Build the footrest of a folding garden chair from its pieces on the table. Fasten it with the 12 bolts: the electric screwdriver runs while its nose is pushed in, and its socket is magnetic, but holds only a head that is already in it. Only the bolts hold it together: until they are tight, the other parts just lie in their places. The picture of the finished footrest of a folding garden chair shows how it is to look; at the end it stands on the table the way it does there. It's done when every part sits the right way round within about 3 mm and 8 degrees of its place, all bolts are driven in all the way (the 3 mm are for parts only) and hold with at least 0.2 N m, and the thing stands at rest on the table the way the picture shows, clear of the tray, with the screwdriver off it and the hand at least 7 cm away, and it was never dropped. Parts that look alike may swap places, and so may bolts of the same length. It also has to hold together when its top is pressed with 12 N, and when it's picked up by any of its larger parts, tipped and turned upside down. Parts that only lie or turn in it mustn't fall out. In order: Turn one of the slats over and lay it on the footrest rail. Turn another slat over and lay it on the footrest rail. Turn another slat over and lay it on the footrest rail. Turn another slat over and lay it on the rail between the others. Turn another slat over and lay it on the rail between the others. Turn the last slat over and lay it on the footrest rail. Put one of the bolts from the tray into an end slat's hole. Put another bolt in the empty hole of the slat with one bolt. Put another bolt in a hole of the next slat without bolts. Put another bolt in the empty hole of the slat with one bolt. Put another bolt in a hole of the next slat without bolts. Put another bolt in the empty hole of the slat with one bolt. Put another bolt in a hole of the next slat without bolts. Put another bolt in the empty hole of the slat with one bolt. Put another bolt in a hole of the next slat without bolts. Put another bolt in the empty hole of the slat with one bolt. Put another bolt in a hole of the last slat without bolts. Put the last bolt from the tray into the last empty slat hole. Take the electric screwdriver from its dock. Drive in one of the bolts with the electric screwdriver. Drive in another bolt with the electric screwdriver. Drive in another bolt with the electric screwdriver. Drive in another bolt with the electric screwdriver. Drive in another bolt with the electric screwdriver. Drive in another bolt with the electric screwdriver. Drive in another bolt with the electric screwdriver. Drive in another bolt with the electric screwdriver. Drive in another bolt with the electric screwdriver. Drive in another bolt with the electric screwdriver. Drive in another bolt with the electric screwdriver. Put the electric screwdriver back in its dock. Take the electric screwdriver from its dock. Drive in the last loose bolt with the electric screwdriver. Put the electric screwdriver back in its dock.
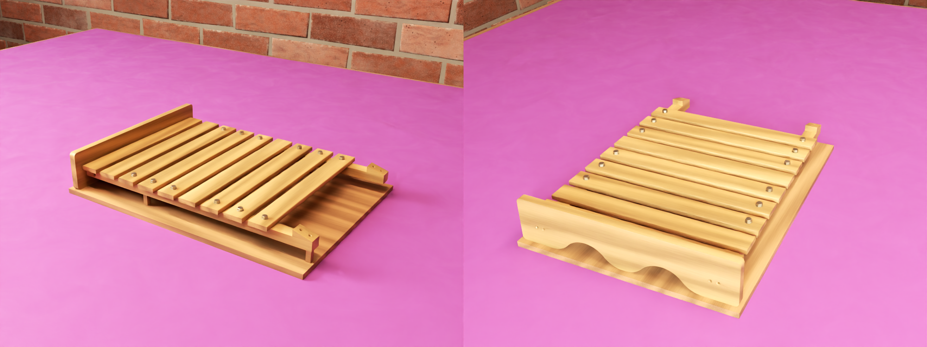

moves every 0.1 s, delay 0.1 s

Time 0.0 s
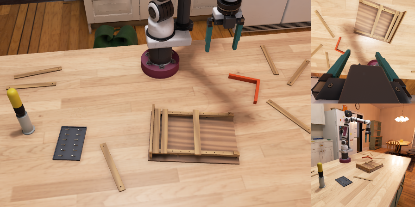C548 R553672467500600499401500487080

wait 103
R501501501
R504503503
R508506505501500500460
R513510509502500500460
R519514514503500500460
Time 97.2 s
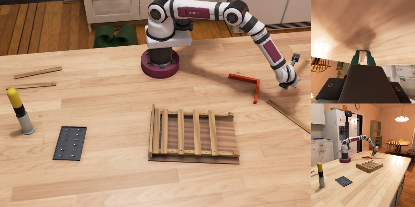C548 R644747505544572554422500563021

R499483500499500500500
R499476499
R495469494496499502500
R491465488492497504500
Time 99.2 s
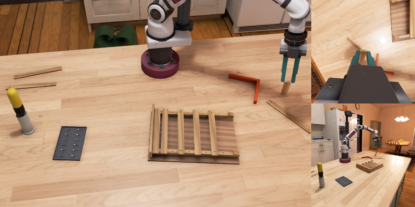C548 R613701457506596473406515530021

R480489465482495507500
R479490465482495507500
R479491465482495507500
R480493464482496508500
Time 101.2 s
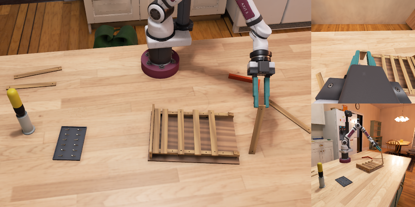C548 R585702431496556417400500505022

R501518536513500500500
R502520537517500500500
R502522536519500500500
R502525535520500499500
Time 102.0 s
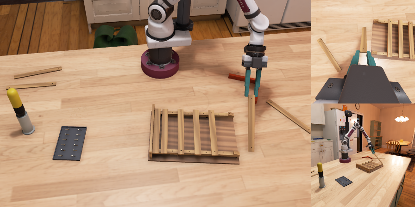C548 R586721460497586449400499505022

R502533515519500499500
R503532512519500498500
R502529508517500498500
R501525505514500498500
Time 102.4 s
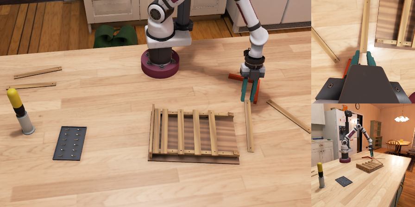C548 R587735467498597475400499505022

R500520504511500499500
R501516503509500499500
R501513501507500499500
R500510500505500499500
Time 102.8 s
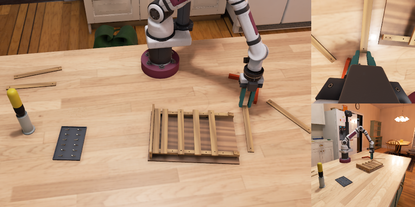C548 R587745469499600492400500505022

R500507500504500500500
R500505500503500500512
hold
hold
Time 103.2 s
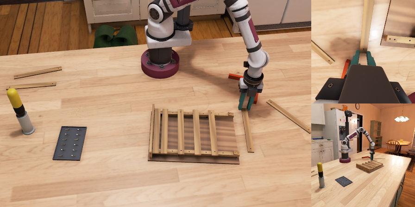C548 R587748469500600499400500505022

hold
hold
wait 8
R500497500
R500493500
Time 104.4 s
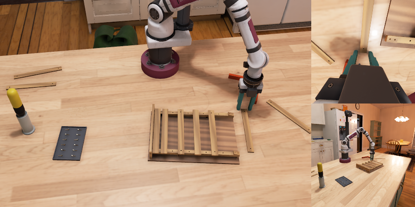C548 R587748469500600499400500505034

R500487499
R499483496
R499484489
R500488482
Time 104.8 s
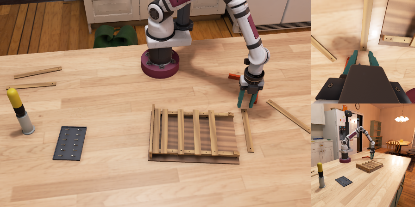C548 R587743468500600499400500505034

R499492474
R497495468
R498496467
R499497470
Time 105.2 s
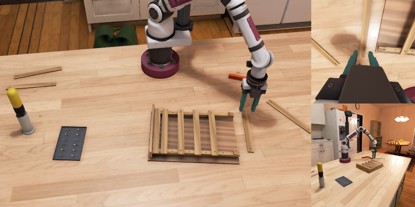C548 R586739457500600499400500505034

R499501474
R499506479
R500511487
R500513494
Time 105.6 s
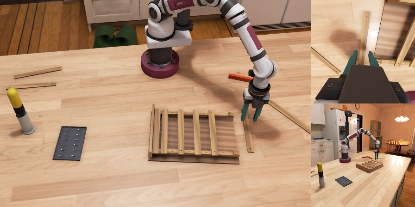C548 R585739446500600499400500505034

R500511497
R500508499
hold
hold
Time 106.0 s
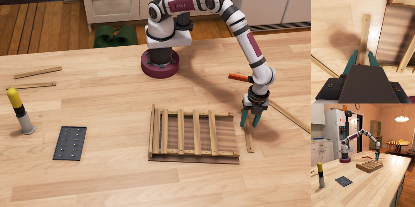C548 R585744444500600499400500505034

R500500500
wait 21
R500501500
R501503500
R501505500500501500500
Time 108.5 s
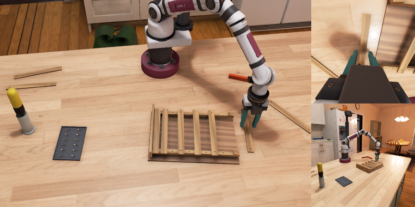C548 R585745444500600499400500505034

R500507500
R500507500
R500505500
R500503500500500500497
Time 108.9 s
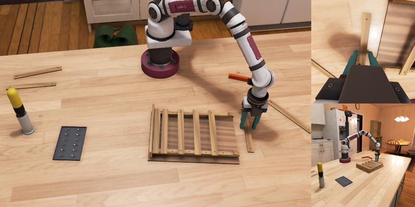C548 R585747444500600499400500506034

R500501500500500500508
hold
R500500500500500500497
R500500500
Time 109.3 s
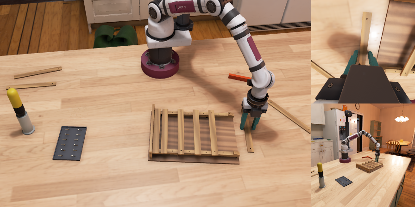C548 R585748444500600499400500506032

hold
R500500500500500500497
hold
R500500500500500500497
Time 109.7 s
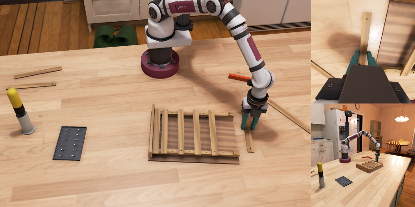C548 R585748444500600499400500506025

hold
R500500500500500500497
hold
hold
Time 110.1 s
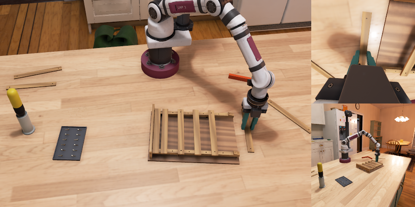C548 R585748444500600499400500506022

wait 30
R500498500
R500495500
R499490500
R497483500
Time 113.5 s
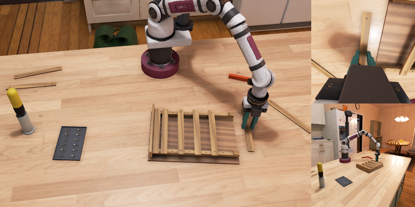C548 R585746444500600499400500506021

R494476499
R488471498
R479471498
R469474497
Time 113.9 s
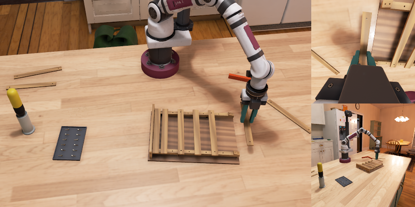C548 R581735444500600499400500506021

R460477497
R455482497
R453486496500499501500
R452489495
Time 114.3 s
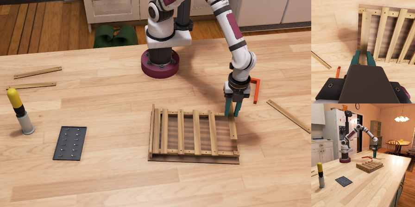C548 R564726442501600498400501506021

R450492494
R449495494
R449497495
R449499497
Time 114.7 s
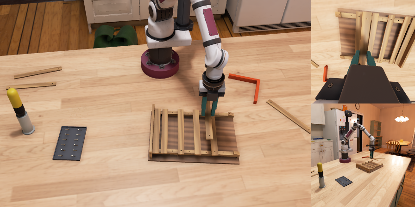C548 R542723440501600498400501505021

R450502497
R454507496
R461513496
R471520497
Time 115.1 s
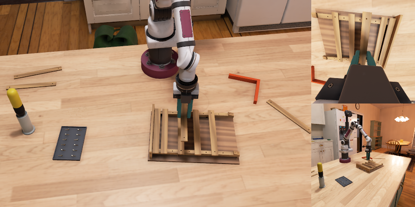C548 R522725439501600498400501505021

R481523497
R490521498
R496517499
R498512500
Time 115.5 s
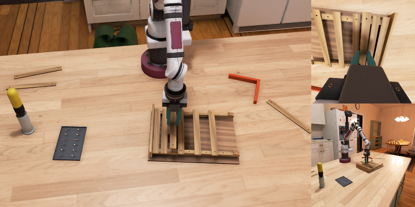C548 R515734438500600499400500505021

R499508501
hold
hold
hold
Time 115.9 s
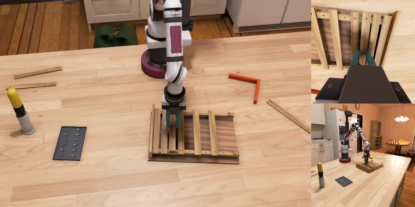C548 R514736438500600499400500505021

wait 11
R500502499
R501505499501500500500
R501506500
R500505500
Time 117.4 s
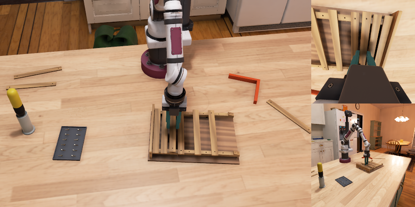C548 R515738438500600499400500505021

R500504500
R500504499
hold
hold
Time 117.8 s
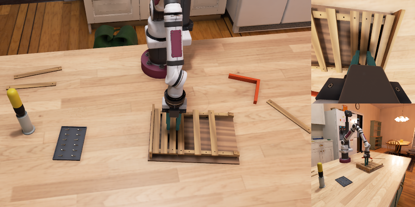C548 R515740438500600500400500505021

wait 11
R500500500500500500505
hold
hold
hold
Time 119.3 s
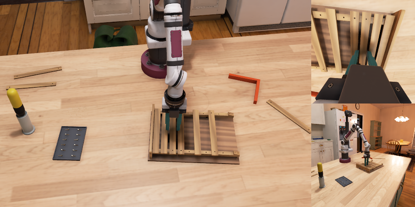C548 R515740438500600499400500505026

R500499500
R500497501
R500494501
R499490500
R499488500
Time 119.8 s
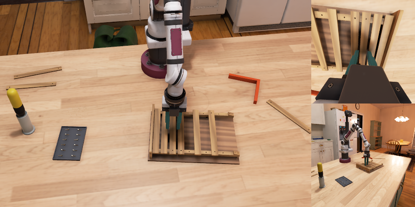C548 R515738438500600499400500505026

R500489500
R501491500
hold
R500499500
